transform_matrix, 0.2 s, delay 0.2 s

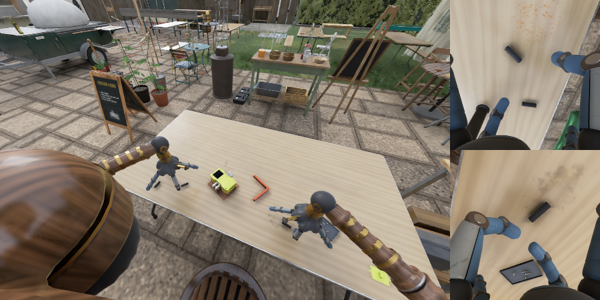R 487 -209 811, 0 0 -100, 97 -24 0, 26, tips 0 -23 163, 146 0 157, 0 22 163, -145 0 159. L 462 508 863, -1 -1 -100, -60 -80 1, 113, tips 0 72 179, 146 0 157, 0 -60 179, -146 0 157. Base. Head 23 46. Camera 109 33 1638, 64 27 -72, 38 -92 0
right matrix: 0.243 0.970 -0.002 0.487 0.970 -0.243 -0.002 -0.209 -0.002 -0.001 -1.000 0.811; gripper: 0.026; thumb: 0.000 -0.023 0.163; index: 0.146 0.000 0.157; middle: 0.000 0.022 0.163; ring: -0.145 0.000 0.159
left matrix: 0.800 -0.600 -0.007 0.462 -0.600 -0.800 -0.007 0.508 -0.001 0.010 -1.000 0.863; gripper: 0.113; thumb: 0.000 0.072 0.179; index: 0.146 0.000 0.157; middle: 0.000 -0.060 0.179; ring: -0.146 0.000 0.157
base: 0.000 0.000 0.000
head: 0.394 0.799

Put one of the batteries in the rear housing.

right matrix: 0.243 0.970 -0.002 0.487 0.970 -0.243 0.000 -0.209 -0.001 -0.002 -1.000 0.811; index: 0.147 0.000 0.157; middle: 0.000 0.023 0.163; ring: -0.147 0.000 0.158
left matrix: 0.801 -0.599 -0.003 0.462 -0.599 -0.801 -0.006 0.508 0.001 0.006 -1.000 0.814; gripper: 0.077; thumb: 0.000 0.054 0.179; middle: 0.000 -0.040 0.171
head: 0.392 0.799
